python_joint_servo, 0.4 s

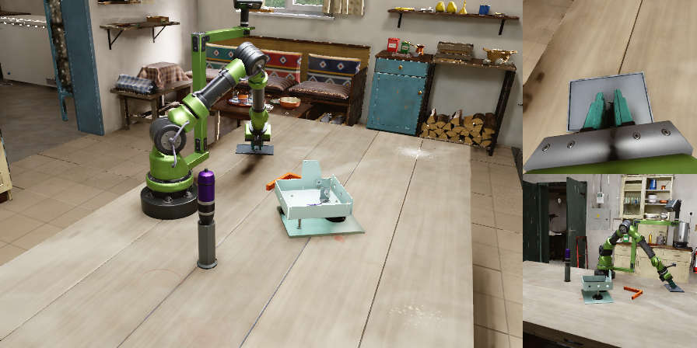R joints -48 48 37 106 26 4 104, 30 531 781, -27 58 -77, 90 44 1, 18. Camera 668 -895 1361, -36 84 -41, 91 41 4
arm.servo_j([-0.843, 0.832, 0.649, 1.857, 0.462, 0.072, 1.822])
arm.gripper.move(0.018)

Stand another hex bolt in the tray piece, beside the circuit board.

arm.servo_j([-0.846, 0.830, 0.647, 1.859, 0.468, 0.065, 1.828])
arm.gripper.move(0.000)
